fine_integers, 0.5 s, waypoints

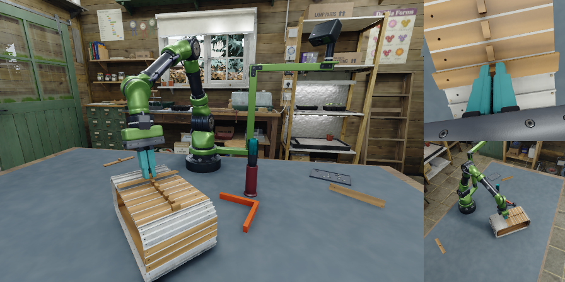R 421 -53 147, 14 15 -98, 72 -69 0, 7. Camera 864 198 366, -95 -17 -26, -18 98 0
42113,-5320,14746,-28005,-11982,-2910,680

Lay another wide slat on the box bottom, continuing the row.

42078,-5339,14217,-28028,-12046,-2743,0
